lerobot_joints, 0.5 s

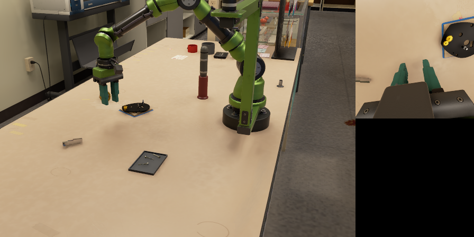R joints -21 39 -4 83 -15 70 22, 466 159 85, -1 1 -100, -43 -90 -1, 34. Camera -180 1260 576, 30 -86 -41, -94 -33 0
{"j1.pos": -20.7, "j2.pos": 38.6, "j3.pos": -3.6, "j4.pos": 82.8, "j5.pos": -15.3, "j6.pos": 69.7, "j7.pos": 22.0, "grip.pos": 36}

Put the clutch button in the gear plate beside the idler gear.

{"j1.pos": -24.0, "j2.pos": 44.3, "j3.pos": 3.6, "j4.pos": 72.8, "j5.pos": -21.8, "j6.pos": 73.8, "j7.pos": 1.6, "grip.pos": 36}
